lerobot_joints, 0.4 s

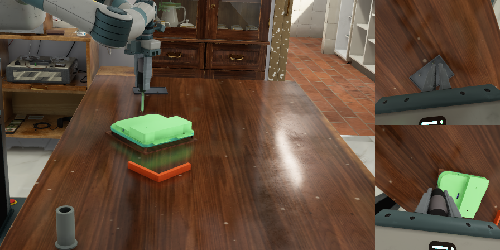R joints 71 36 -84 118 -106 93 42, 500 -138 152, -1 -1 -100, 63 -78 0, 35. L joints 56 56 -83 117 -115 78 -51, 478 285 49, 0 -5 -100, -92 39 -2, 9. Torso joints 770. Base. Camera 544 -1973 654, 6 94 -33, 100 -5 4
{"right_j1.pos": 70.5, "right_j2.pos": 36.0, "right_j3.pos": -83.9, "right_j4.pos": 118.2, "right_j5.pos": -105.9, "right_j6.pos": 93.0, "right_j7.pos": 42.4, "right_grip.pos": 27, "left_j1.pos": 56.2, "left_j2.pos": 55.7, "left_j3.pos": -82.6, "left_j4.pos": 117.2, "left_j5.pos": -115.3, "left_j6.pos": 78.2, "left_j7.pos": -51.0, "left_grip.pos": 7, "t1.pos": 770.3, "forward.pos": 0.0, "left.pos": 0.0, "turn_left.pos": 0.0}

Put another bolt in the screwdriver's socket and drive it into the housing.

{"right_j1.pos": 70.4, "right_j2.pos": 36.0, "right_j3.pos": -83.9, "right_j4.pos": 118.2, "right_j5.pos": -105.9, "right_j6.pos": 92.9, "right_j7.pos": 42.3, "right_grip.pos": 20, "left_j1.pos": 55.7, "left_j2.pos": 55.5, "left_j3.pos": -83.6, "left_j4.pos": 116.2, "left_j5.pos": -117.2, "left_j6.pos": 78.8, "left_j7.pos": -51.7, "left_grip.pos": 7, "t1.pos": 770.4, "forward.pos": 0.1, "left.pos": 0.1, "turn_left.pos": 0.0}
